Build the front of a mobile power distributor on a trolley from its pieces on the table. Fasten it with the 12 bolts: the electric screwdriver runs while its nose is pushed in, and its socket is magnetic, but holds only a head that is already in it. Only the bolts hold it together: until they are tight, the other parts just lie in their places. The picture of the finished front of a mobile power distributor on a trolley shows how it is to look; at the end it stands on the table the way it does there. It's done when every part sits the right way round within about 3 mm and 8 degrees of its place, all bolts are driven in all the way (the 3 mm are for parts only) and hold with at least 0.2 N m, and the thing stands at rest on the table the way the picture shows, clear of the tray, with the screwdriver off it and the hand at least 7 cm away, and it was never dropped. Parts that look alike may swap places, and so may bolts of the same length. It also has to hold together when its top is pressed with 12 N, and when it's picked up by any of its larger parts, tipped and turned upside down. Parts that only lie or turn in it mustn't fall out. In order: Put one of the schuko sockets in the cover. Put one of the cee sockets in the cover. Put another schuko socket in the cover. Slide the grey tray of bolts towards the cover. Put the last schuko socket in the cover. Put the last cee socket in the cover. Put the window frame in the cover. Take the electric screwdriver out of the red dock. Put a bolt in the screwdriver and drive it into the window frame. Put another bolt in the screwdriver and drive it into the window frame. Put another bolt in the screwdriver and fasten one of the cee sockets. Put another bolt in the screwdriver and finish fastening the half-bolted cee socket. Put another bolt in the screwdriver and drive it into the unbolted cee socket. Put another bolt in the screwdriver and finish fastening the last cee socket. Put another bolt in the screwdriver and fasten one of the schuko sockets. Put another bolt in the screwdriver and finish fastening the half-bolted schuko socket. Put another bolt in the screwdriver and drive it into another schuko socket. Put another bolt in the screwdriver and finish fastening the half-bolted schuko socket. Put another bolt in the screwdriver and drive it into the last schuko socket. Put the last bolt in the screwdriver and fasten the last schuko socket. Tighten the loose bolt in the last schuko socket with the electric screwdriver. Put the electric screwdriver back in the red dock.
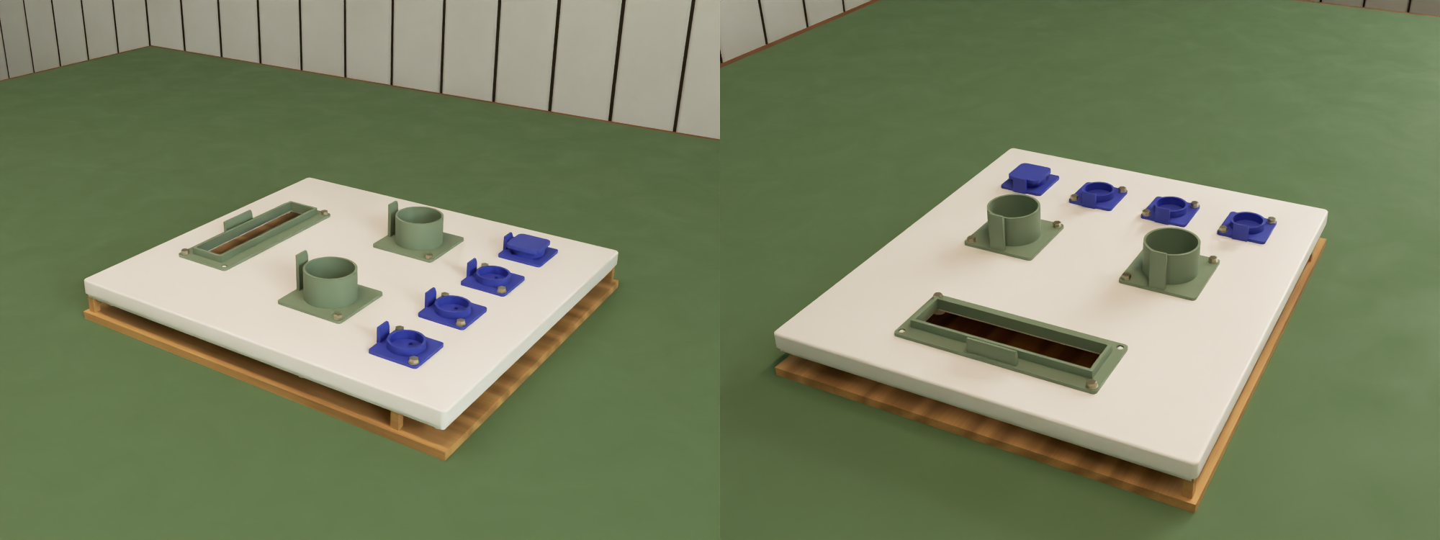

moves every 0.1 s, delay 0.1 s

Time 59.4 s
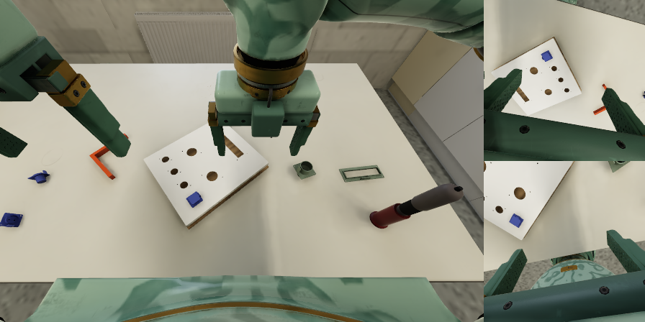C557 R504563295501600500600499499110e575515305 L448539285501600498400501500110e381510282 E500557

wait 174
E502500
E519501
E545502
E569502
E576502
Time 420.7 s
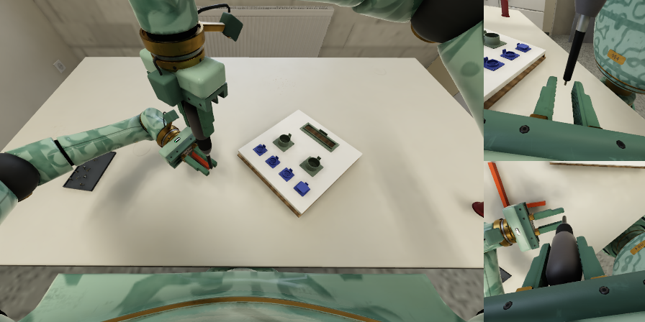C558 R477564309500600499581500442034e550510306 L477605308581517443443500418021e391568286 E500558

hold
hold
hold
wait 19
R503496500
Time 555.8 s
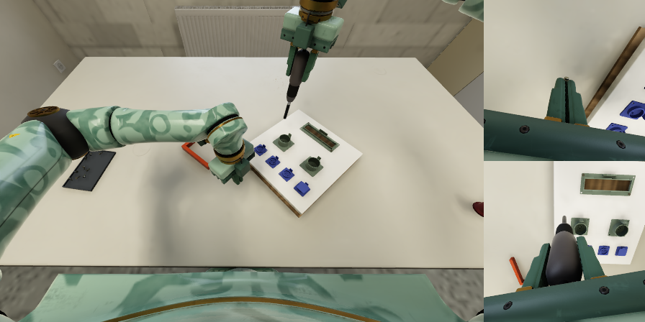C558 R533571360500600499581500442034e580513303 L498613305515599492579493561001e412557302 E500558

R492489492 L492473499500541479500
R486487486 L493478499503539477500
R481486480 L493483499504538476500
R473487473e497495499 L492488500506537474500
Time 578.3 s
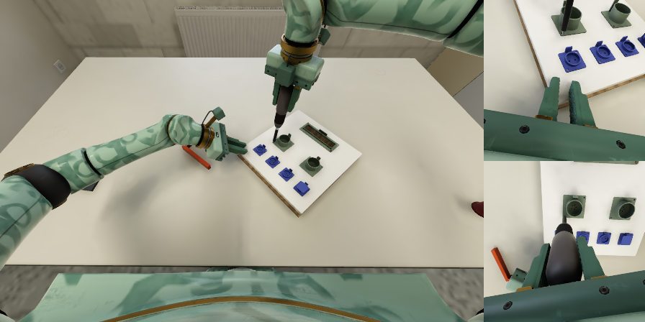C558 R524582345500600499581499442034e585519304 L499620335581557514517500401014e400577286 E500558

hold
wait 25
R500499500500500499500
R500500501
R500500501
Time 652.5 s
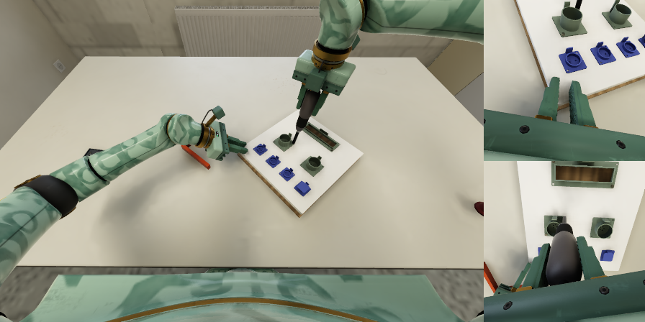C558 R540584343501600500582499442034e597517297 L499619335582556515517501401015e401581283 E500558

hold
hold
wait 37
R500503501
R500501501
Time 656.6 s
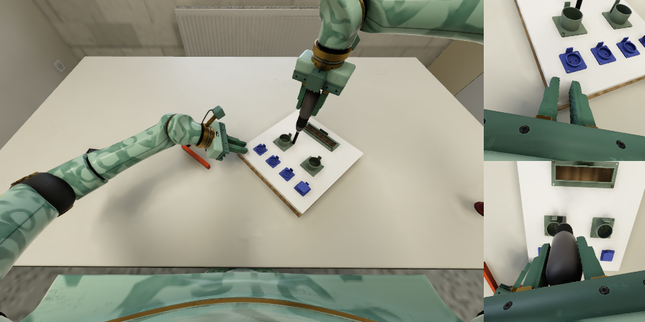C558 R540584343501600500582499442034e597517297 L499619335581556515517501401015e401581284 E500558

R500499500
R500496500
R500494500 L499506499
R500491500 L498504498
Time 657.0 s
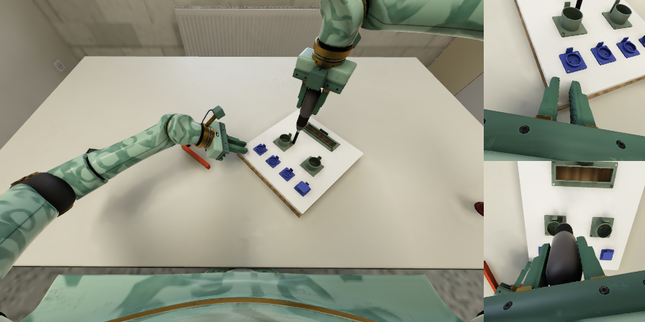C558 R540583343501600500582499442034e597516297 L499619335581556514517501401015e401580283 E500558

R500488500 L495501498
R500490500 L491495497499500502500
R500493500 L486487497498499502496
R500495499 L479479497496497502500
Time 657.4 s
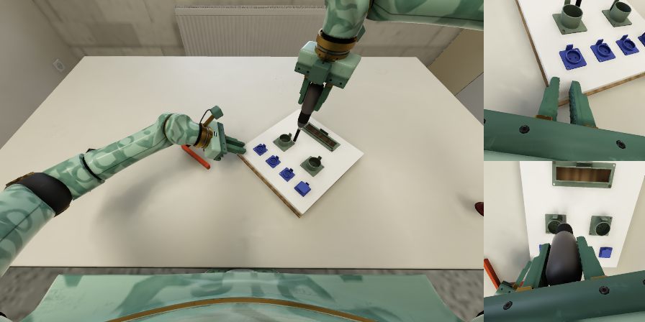C558 R541579343500600500581499442034e597514296 L496617334580558514518500402015e397578282 E500558

L471476496492495503500
L463475494488492505500
L456476493485489506500
L451481493483486507500
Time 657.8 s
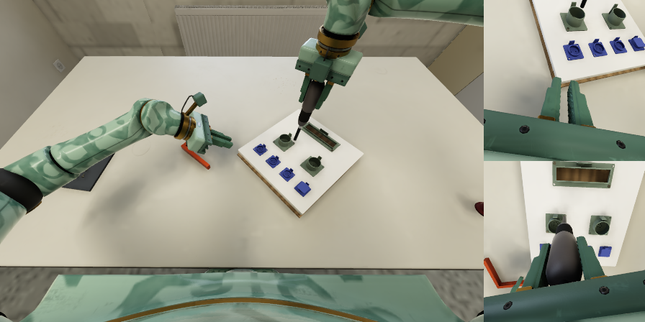C558 R541579343500600500582500442034e597514296 L483607332576564514528488405011e386569280 E500558

L448486493482484508500
L446492493482483509500
L445497492482482509500
L444500491482481510500
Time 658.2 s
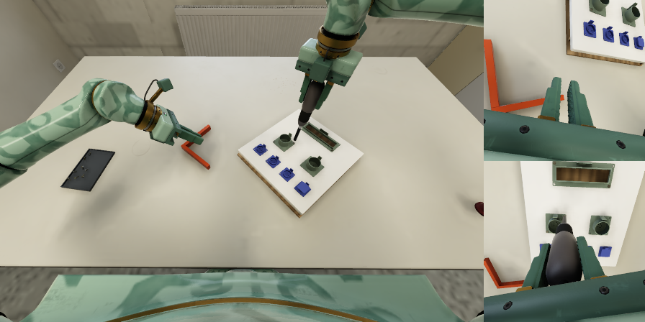C558 R541579343500600500582500442034e597514296 L461601328564576513552470420011e375559272 E500558

L444501491483480510500
L444502492484479510500
L443502492485478510500
L442501492486478510500
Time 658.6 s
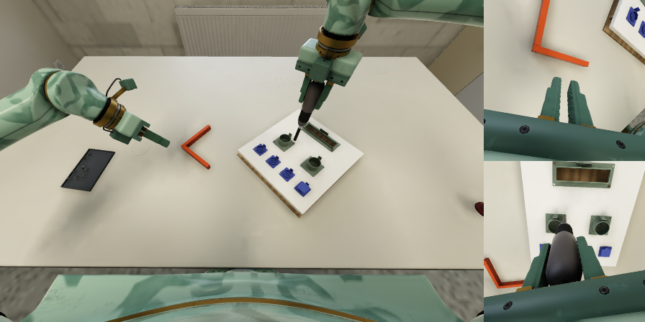C558 R541579343500600500582500442034e597514296 L437600324549587511577463449011e367551264 E500558

L442501492487478511500
L443501492488477511500
L443501492489476511500
L442503493490476511500
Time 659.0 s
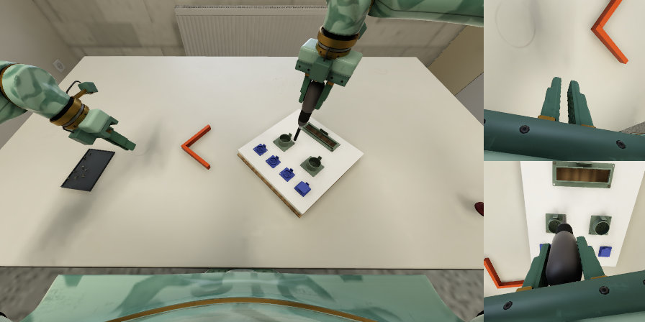C558 R541579343500600500582499442034e597514296 L414600321532594508594470484011e363545256 E500558

L443506493491476512500
L445511493492476512500
L447516493494477511500
L450523493496479510500
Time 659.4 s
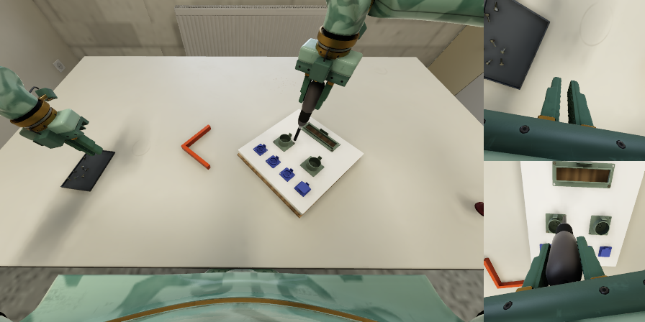C558 R541579343500600500582499442034e597514296 L392603319514599504596485522011e361542251 E500558

L456528494496482509500
L465529495497485508500
L475528497499489506500
L485523497500494504500
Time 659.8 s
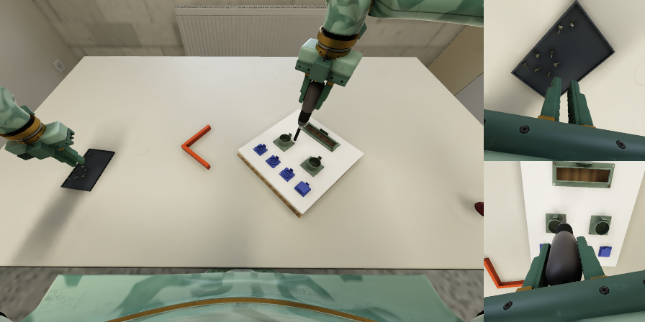C558 R541579343500600500582499442034e597514296 L376615317502600501589498546011e362544250 E500558

L492516498500497502500
L497508499
hold
hold
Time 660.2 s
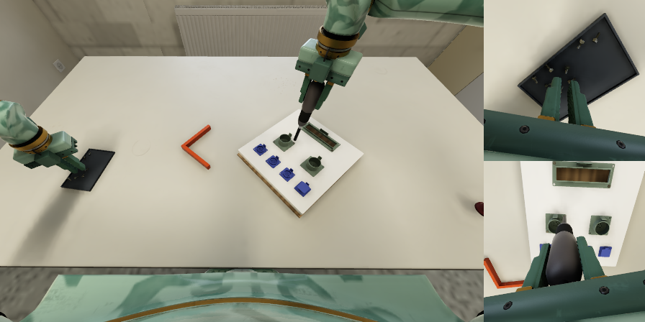C558 R541579343500600500581499442034e597514296 L373621317499600501587500550011e362546251 E500558

hold
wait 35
L499500501500499500500
L498500504500498500500
L496501506500498501500
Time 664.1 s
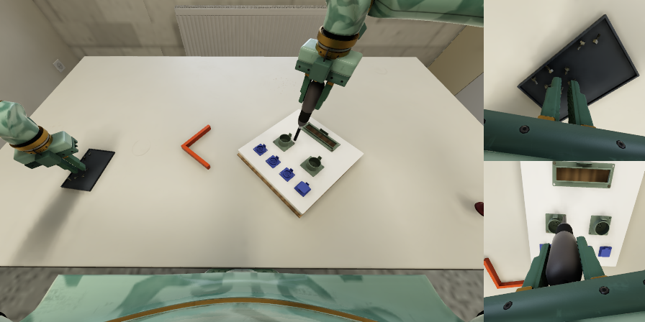C558 R541579343500600500582499442034e597514296 L372621318499600501586500551011e362546252 E500558

L495503507500497501500
L496504507500497500500
L496504505
L498504503501499500500
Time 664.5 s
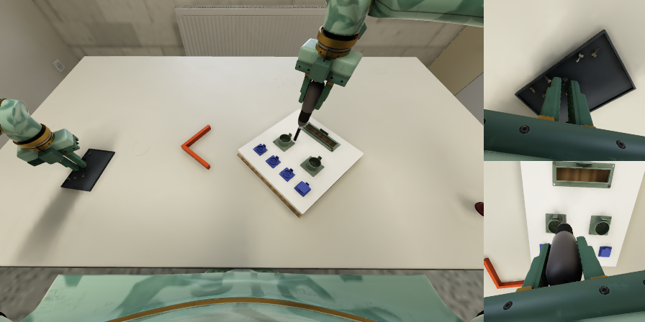C558 R541579343500600500582499442034e597514296 L370623321499600501584501554011e363548254 E500558

L499504501
hold
L500501499
L500500499500500500496
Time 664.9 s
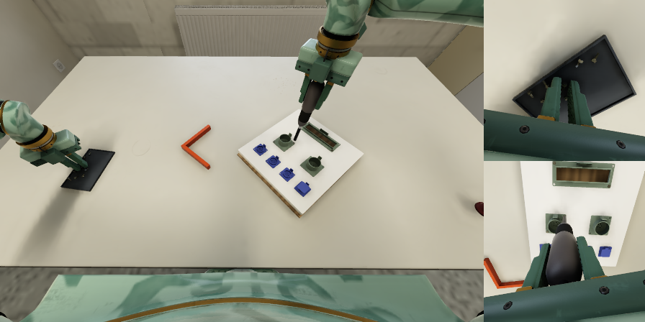C558 R541579343500600500582499442034e597514296 L370624322499600501584500554011e363549255 E500558

hold
hold
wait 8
L500499501
L500499503
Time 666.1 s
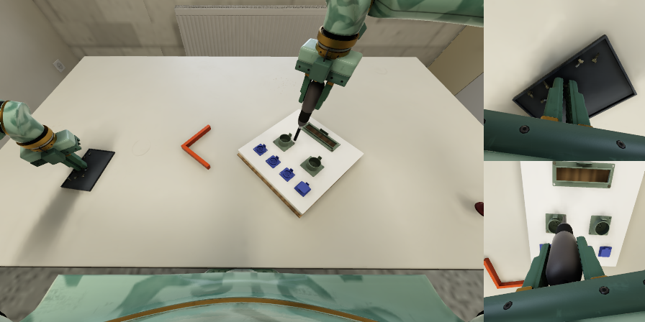C558 R541579343500600500582499442034e597514296 L370624322499600501584500554006e364549255 E500558

L500500505
L500500506
L501499506500500501500
L500499505
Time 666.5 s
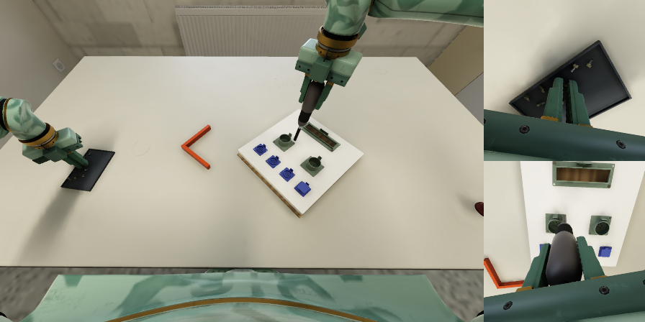C558 R541579343500600500582499442034e597514296 L370624324498600501584501554006e365550257 E500558

hold
L500500500500500500504
hold
hold
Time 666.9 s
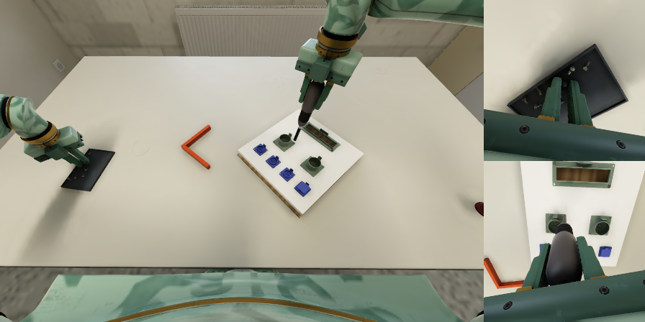C558 R541579343500600500582499442034e597514296 L370624325498600501584501554010e365550258 E500558

L501500498
L502500496
L503500495
L504500495
L503500495
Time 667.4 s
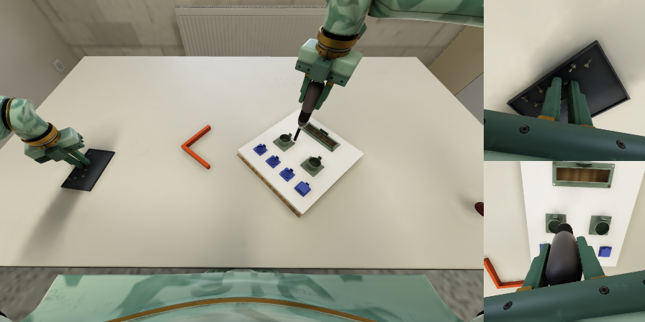C558 R541579343500600500582499442034e597514296 L371625324498600501584501554010e364550256 E500558

L502500496
L501500497
hold
hold
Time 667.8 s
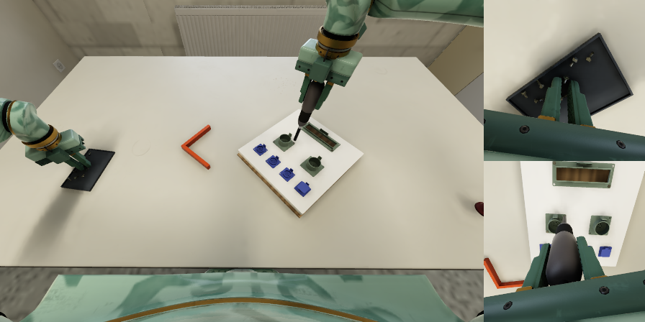C558 R541579343500600500582499442034e597514296 L372625322498600501584501554010e364550256 E500558

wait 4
L500499500500500500496
hold
L500500499
hold
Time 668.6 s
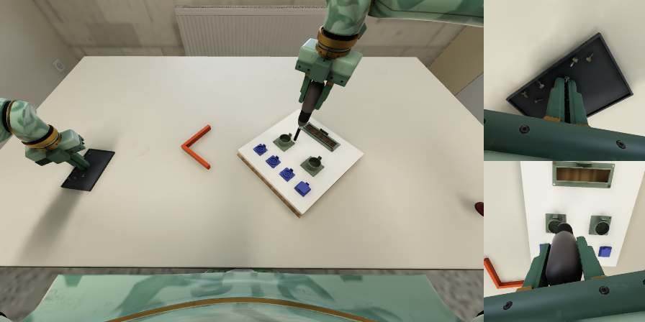C558 R541579343500600500582499442034e597514296 L372625323498600501584501554003e364550256 E500558

hold
hold
L500499500
L499499501
L498500502
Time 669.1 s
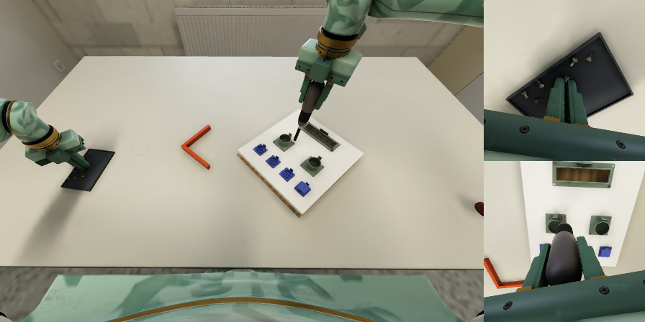C558 R541579343500600500582499442034e597514296 L372625323498600501584501554003e364550256 E500558

hold
L499500501
L499500501501500500495
L500500500
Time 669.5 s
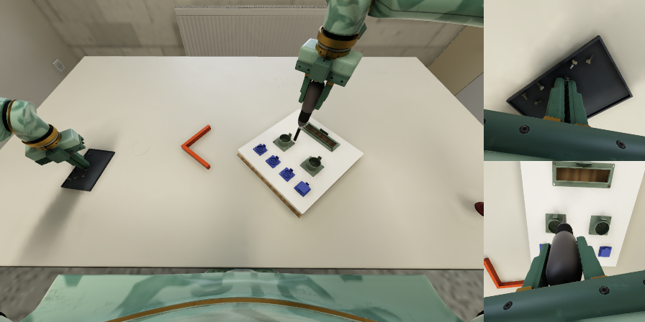C558 R541579343500600500582499442034e597514296 L371625323498600501584501554003e364550256 E500558

L500500499500500500500
hold
hold
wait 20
L501497499
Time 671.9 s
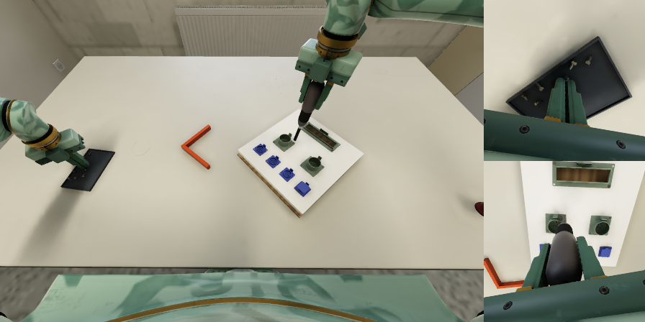C558 R541579343500600500582499442034e597514296 L371625323498600501584501554001e364550256 E500558

L504490499499503499500
L509480499499506497500
L515471498498511495500
L522465496497516493500
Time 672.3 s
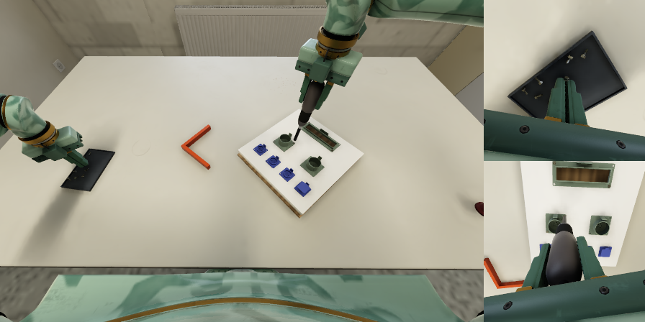C558 R541579343500600500581499442034e597514296 L374619323501600500587499549001e364547256 E500558

L529461494495520490500
R499497499 L535461494495524487500
R496490497 L542467493496528484500
R491483495 L547475492497532482500
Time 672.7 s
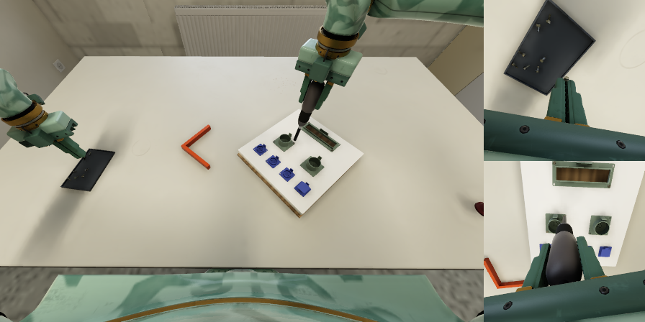C558 R540578343500600499581499442034e596513296 L386602320515598492597486519001e364544258 E500558

R484477491 L551484491499534479500
R477475487 L554490491501536476500
R469477482 L556495491503536474500
R463481478 L557497492505535472500
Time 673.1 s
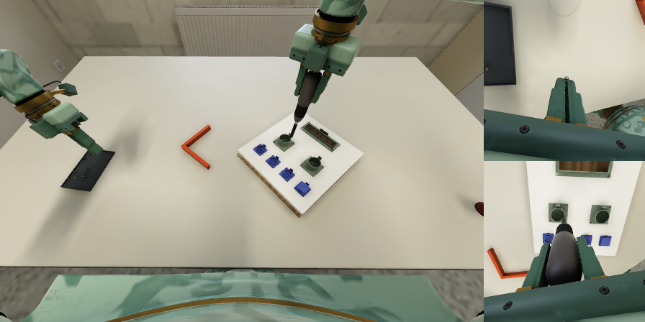C558 R532569338501600500581499442034e592508297 L406596316537590478585457470001e367546264 E500558

R459486475 L558497495507534470500
R457490475 L558496497509532468500
R457492475 L557496498511529467500e517516521
R456491474 L557496499513527467500
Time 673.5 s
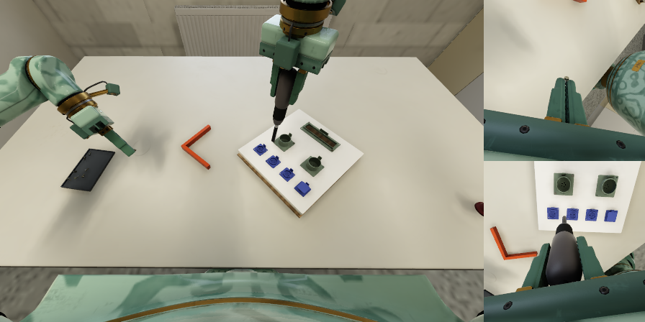C558 R514564328501600500581499442034e580505300 L428596314559572462536435433001e373553273 E500558

R456489474 L557496498514524466500
R457487475 L557498495515522465500
R458485475 L555501492517519465500
R460485476 L552505489517516465500
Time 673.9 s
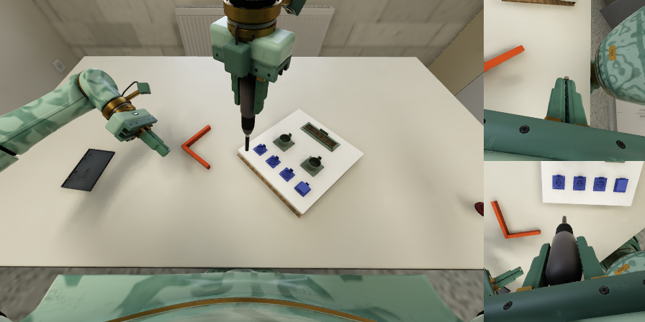C558 R496560317501600500581499442034e565501302 L452597314573547451477449417001e383563280 E500558

R464488478 L547507486517513466500
R470493482 L542509485515510469500
R478499487 L534509485513507475500
R486503492 L524507488509504482500
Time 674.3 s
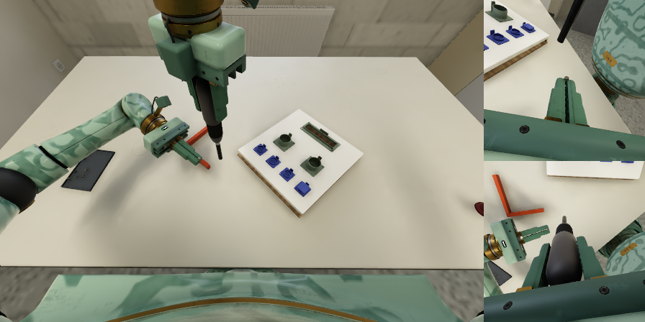C558 R481556309501600500581499442034e553499301 L472601309580523444446487417001e392576281 E500558

R493506495 L512504493505502491500
R498506498
R500504499
L500499500500500500500
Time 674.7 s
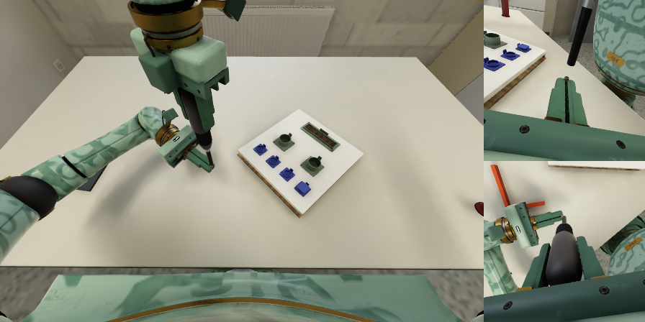C558 R478559307500600500581500442034e551501302 L477603307581517443443500418001e394578280 E500558

hold
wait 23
R500500500
R499502501
R498503502
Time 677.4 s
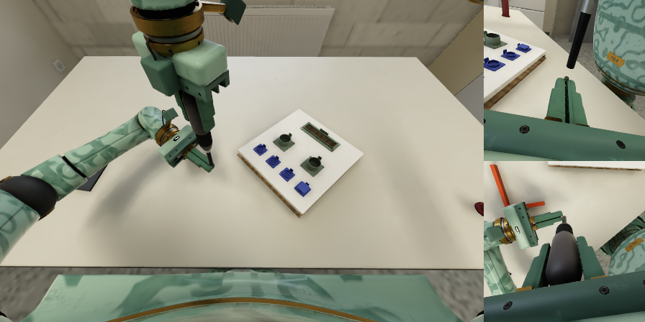C558 R478559308500600500581500442034e551501302 L477603307581517443443500418001e394578280 E500558

R497503501
R498503501
R499503501
R499502501
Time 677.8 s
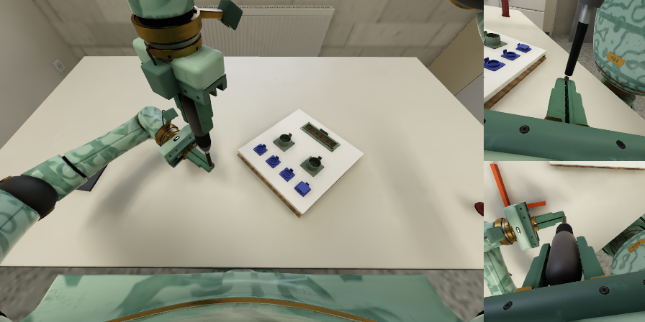C558 R477561309500600500582500442034e550503303 L477603307581517443443500418001e394578280 E500558

R500502500
R500502500
R500502499
R500503499
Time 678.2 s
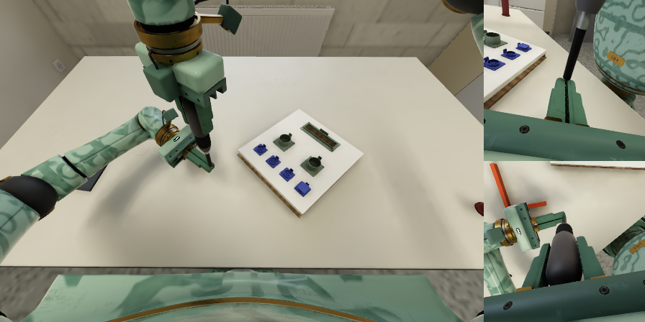C558 R477562309500600499581499442034e550503303 L477604307581517444443500418001e394578280 E500558

R500504499
R501504499
hold
R501503499
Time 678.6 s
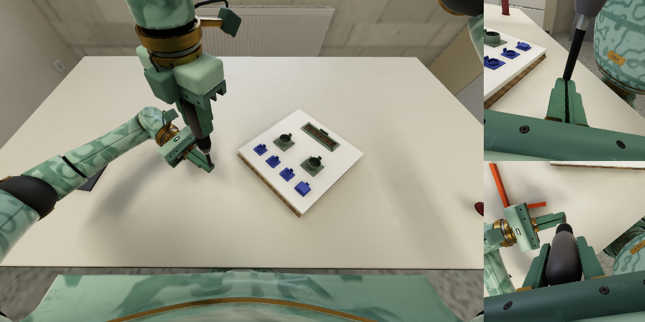C558 R477563309501600500582499442034e550503303 L477604307581518444443500418001e394578280 E500558

hold
R500501500
hold
R500499500
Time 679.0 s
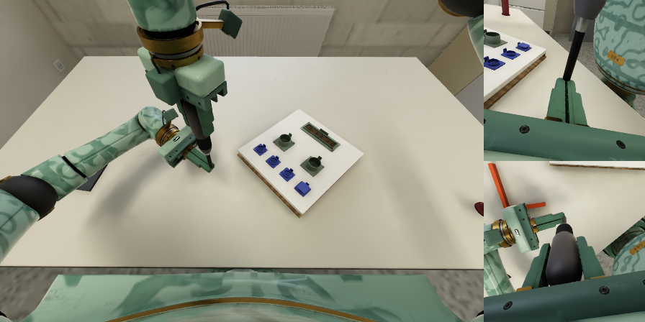C558 R477563309500600499582499442034e550504303 L477604307581517443443500418001e394578280 E500558

R500497499
R500497499
hold
hold
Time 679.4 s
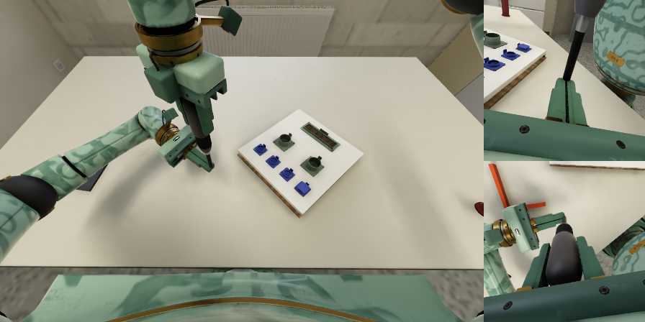C558 R477563309501600499581499442034e550503303 L477603307581517443443500418001e394578280 E500558

hold
hold
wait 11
L500500499500500500521
hold
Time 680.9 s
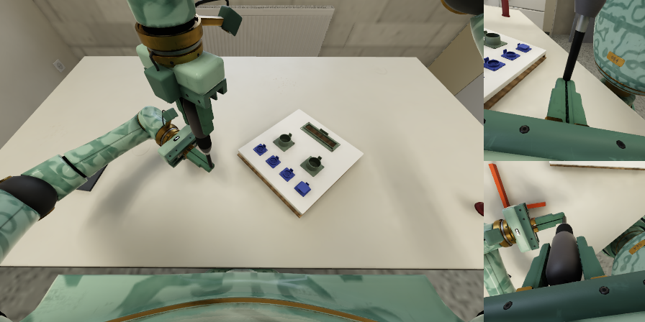C558 R477563309500600499581499442034e550503303 L477603307581517443443500418003e394578280 E500558

hold
hold
hold
hold
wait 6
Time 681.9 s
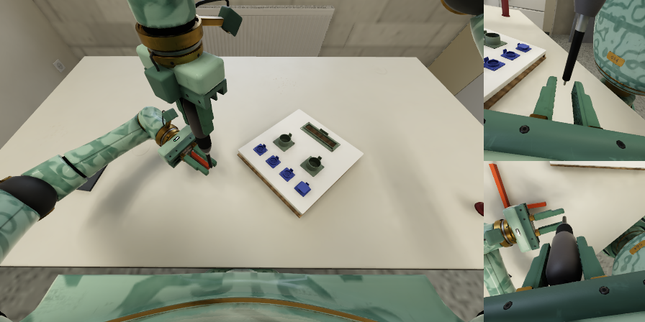C558 R477563309500600500581500442034e550503303 L477603307581517443443500418022e394578280 E500558

hold
hold
hold
hold
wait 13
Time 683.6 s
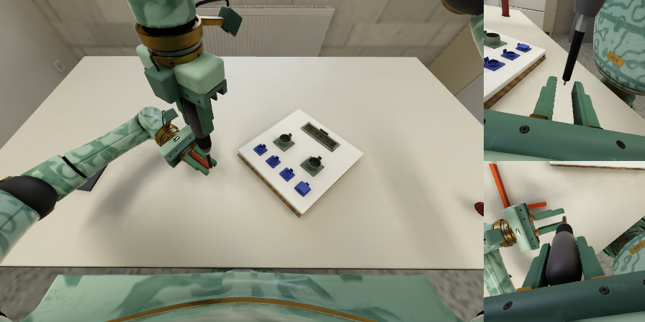C558 R477563309500600500581500442034e550503303 L477603307581517443443500418022e394578280 E500558

hold
hold
hold
hold
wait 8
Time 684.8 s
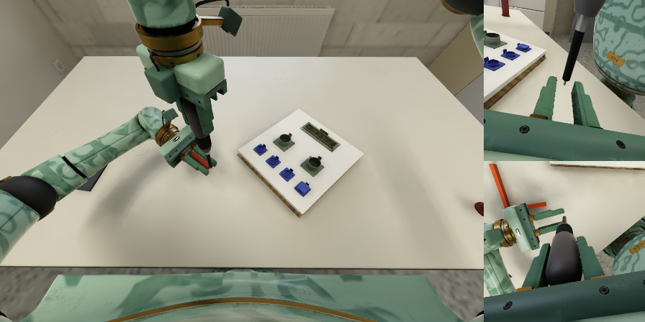C558 R477563309500600500581500442034e550503303 L477603307581517443443500418022e394578280 E500558

hold
hold
hold
hold
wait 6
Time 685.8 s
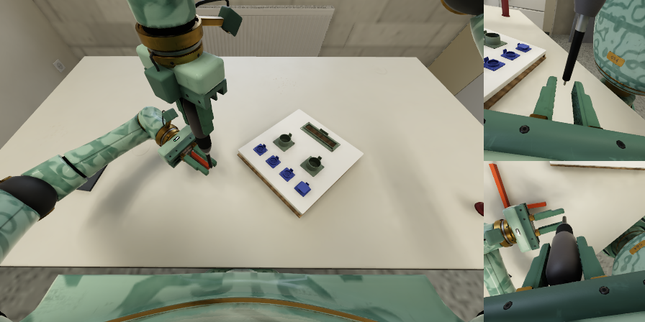C558 R477563309500600500581500442034e550503303 L477603307581517443443500418022e394578280 E500558

R500497499
R500494499
R501491500
R504489500
